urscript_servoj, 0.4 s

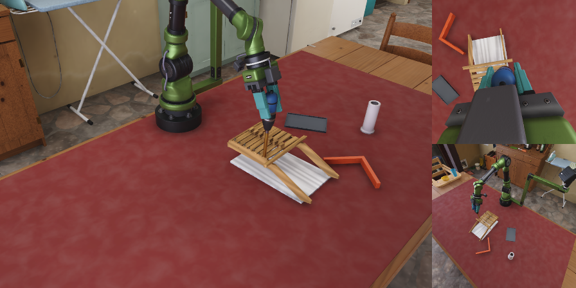R joints -6 3 -11 108 -10 51 -23, 434 -25 239, 42 0 -91, 5 -100 3, 40. Camera 985 -755 771, -59 56 -58, 69 73 1
servoj([-0.1113, 0.0583, -0.1929, 1.8866, -0.1697, 0.8987, -0.4094])
rq_move(145)

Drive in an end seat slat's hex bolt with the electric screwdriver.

servoj([-0.1100, 0.0582, -0.1935, 1.9026, -0.1593, 0.8742, -0.3970])
rq_move(254)
